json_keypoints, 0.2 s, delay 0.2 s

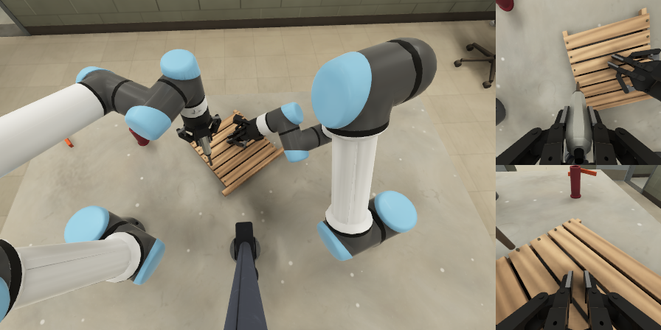R 425 31 52, 11 77 -63, 99 -13 1, 15. L 317 115 221, 0 -1 -100, 37 -93 1, 27. Camera -97 -3 844, 45 -2 -89, -5 -100 0
{"right": {"points": [412.0, -61.2, 128.4, 407.3, 32.9, 52.1, 442.2, 28.3, 52.4]}, "left": {"points": [317.0, 116.1, 340.9, 325.9, 93.6, 221.1, 308.3, 136.9, 220.8]}}

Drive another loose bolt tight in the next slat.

{"right": {"points": [411.7, -60.6, 125.1, 407.4, 33.1, 48.3, 442.1, 28.4, 48.6]}, "left": {"points": [318.7, 117.5, 338.5, 325.6, 99.7, 218.7, 311.9, 133.8, 218.4]}}
